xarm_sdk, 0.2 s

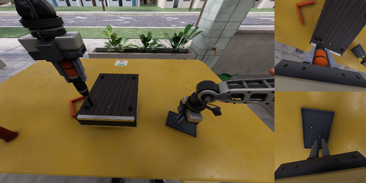R 345 -216 42, 1 11 -99, -100 9 0, 11. L 360 196 296, 0 0 -100, 16 -99 0, 34. Base. Head 0 45. Camera 121 0 472, 71 0 -71, 0 -100 0
right.set_servo_cartesian([344.6, -215.9, 42.5, -180.0, 6.1, -95.1])
right.set_gripper_position(83)
left.set_servo_cartesian([360.0, 196.1, 295.7, 179.9, -0.1, 9.1])
left.set_gripper_position(262)
base.move(0.0, 0.0, 0.0)
head.move(0.0, 45.1)

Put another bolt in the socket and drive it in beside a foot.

right.set_servo_cartesian([344.8, -215.9, 42.5, -179.9, 6.1, -87.1])
left.set_servo_cartesian([360.0, 196.1, 291.7, 179.9, -0.2, 9.1])
left.set_gripper_position(184)
base.move(-0.2, 0.0, 0.0)
head.move(0.2, 45.1)
